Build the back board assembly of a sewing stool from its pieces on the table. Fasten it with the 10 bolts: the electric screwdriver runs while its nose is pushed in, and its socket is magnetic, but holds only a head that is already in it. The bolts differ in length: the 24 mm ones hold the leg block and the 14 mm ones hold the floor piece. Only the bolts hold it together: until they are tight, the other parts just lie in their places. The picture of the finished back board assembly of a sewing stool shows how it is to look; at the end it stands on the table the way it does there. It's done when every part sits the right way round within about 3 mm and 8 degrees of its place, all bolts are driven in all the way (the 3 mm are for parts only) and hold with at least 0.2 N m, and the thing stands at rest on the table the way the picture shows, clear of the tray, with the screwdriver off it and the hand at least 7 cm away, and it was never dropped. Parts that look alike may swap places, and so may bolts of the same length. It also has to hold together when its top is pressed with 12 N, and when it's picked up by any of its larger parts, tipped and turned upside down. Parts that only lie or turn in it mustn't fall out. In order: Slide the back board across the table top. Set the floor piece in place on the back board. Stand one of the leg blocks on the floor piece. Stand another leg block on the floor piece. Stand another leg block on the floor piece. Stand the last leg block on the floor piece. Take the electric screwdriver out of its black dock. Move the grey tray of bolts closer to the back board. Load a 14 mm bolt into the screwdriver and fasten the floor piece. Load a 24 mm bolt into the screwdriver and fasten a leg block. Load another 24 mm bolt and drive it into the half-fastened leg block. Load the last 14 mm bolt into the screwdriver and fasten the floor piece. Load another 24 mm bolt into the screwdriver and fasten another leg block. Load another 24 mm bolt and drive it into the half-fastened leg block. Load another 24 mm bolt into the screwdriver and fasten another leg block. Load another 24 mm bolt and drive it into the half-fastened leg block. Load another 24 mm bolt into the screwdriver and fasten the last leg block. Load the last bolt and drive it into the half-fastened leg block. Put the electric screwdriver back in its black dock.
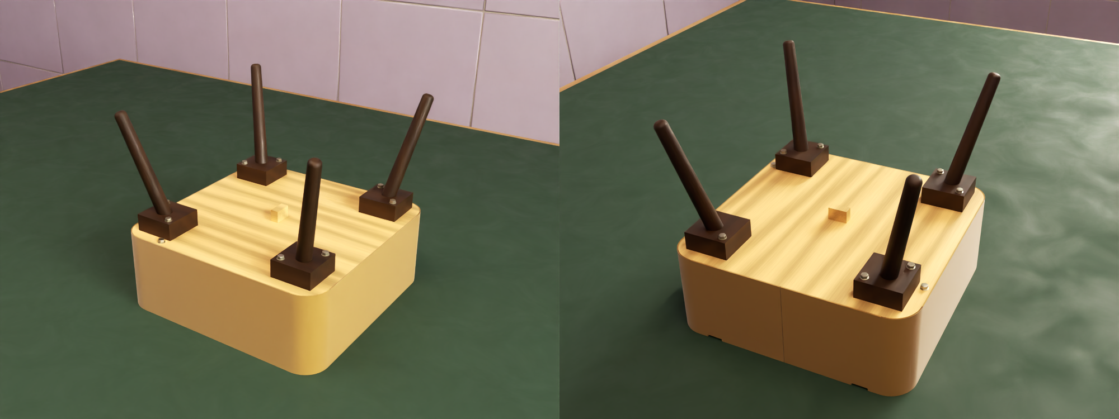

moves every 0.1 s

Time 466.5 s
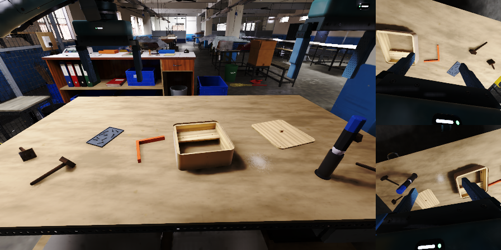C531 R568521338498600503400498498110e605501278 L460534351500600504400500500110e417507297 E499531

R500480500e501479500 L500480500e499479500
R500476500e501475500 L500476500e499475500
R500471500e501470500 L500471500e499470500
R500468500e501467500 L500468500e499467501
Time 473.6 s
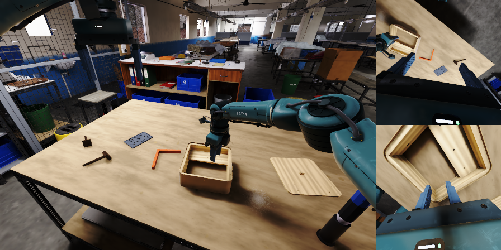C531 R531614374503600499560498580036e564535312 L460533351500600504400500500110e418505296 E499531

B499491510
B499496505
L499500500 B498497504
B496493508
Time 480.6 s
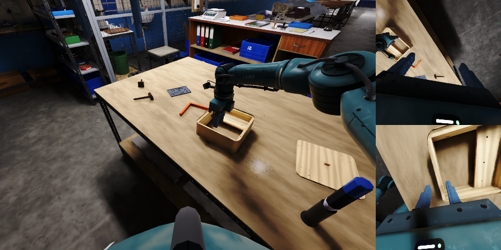C542 R535611375503600499561498579036e566531313 L462530354500600504400500503110e419501300 E500542

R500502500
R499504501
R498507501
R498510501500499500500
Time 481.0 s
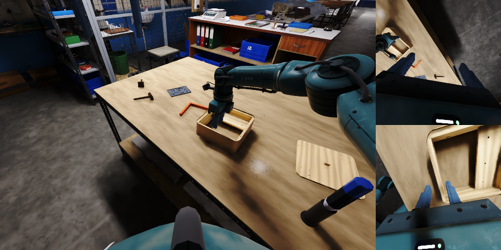C542 R534613375503600499561498579036e565532313 L462530354500600504400500503110e419501300 E500542

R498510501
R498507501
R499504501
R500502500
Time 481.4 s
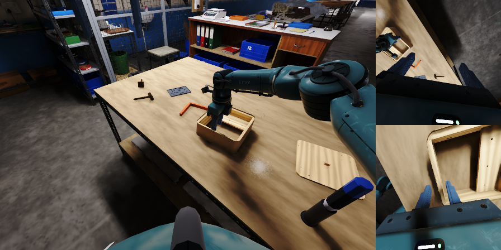C542 R534616376503600499561498580036e564535313 L462530354500600504400500503110e419501300 E500542

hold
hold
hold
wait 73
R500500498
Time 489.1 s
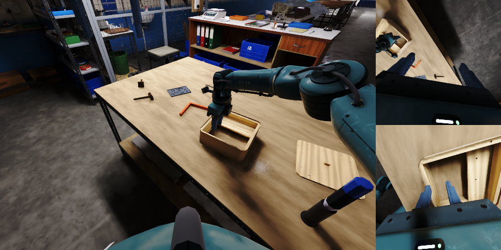C542 R534616375503600499561498579036e564535313 L462530354500600504400500503110e419501300 E500542

R501501495
R504502490500499500500e515497498
R506502483
R506502478500499500500
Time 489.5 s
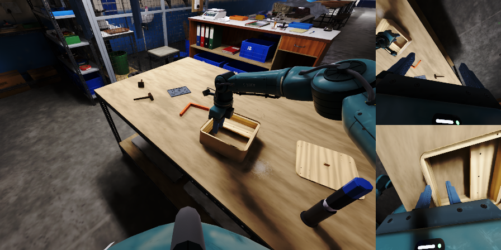C542 R535617371503600499560498580036e570533312 L462530354500600504400500503110e419502300 E500542

R506501477500498500500
R504501480
R503501486
R502501492
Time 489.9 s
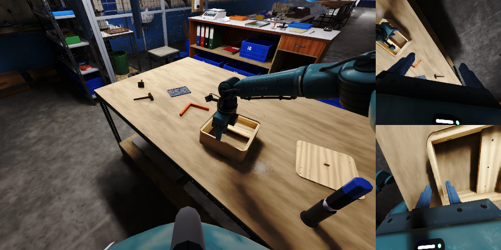C542 R537617363503600500558498581036e577529310 L462530354500600504400500503110e419502300 E500542

hold
hold
hold
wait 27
R500501500
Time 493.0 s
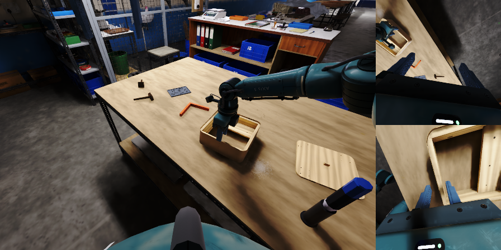C542 R537617362503600499559498581036e577529310 L462530354500600504400500503110e419502300 E500542

R500503500
R501506501
R501510501
R501514500
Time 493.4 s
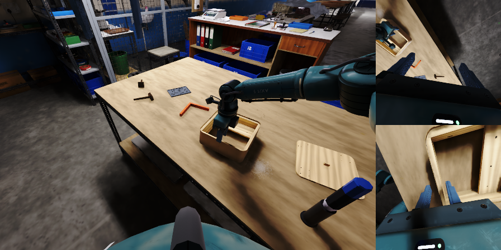C542 R537620362503600499559498581036e577531310 L462530354500600504400500503110e419502300 E500542

R501517500
R500517500
R500516499
R500512499e502513500
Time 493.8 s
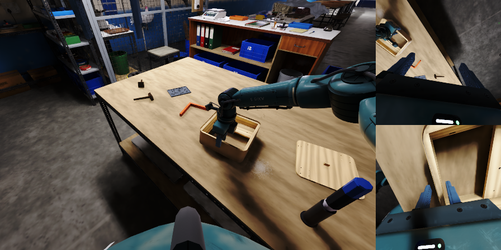C542 R538627362503600499559499581036e576535311 L462530354500600504400500503110e419502300 E500542

R499508500
R500504500
hold
hold
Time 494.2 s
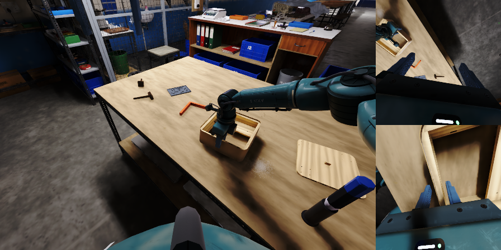C542 R537628362503600500559498581036e576536311 L462528354500600504400500503110e420501300 E500542

R500501500500500500464
hold
hold
hold
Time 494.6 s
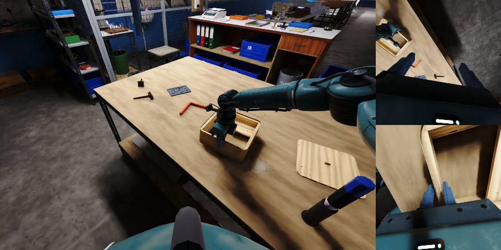C542 R537628362503600500559498581019e576536311 L462528354500600504400500503110e420501300 E500542

hold
hold
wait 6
R498500499
R497500498
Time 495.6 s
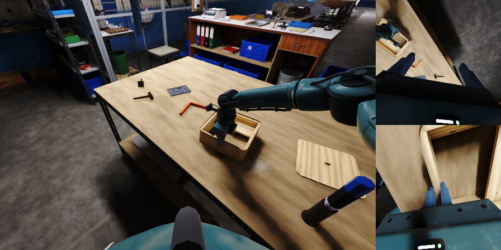C542 R538628362504600500559498581013e576536311 L462528354500600504400500503110e420501300 E500542

R492500496
R487499493
R481499491
R478499490500500500500
